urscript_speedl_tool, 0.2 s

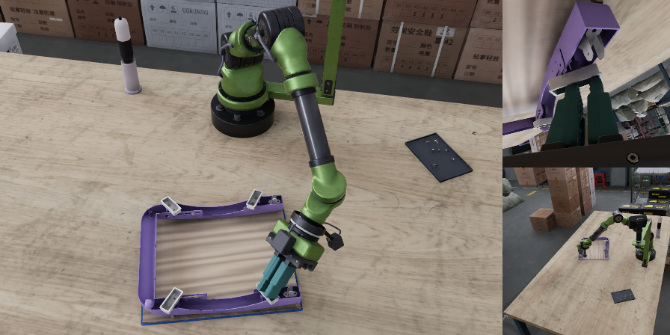R 34 893 563, -49 70 -52, 58 -18 -79, 10. Camera 961, 0 71 70, 100 0 0

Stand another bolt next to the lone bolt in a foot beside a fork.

speedl(in_tool([-0.010, 0.003, -0.011, 0.00, 0.00, 0.00]), a=5)
rq_move(227)
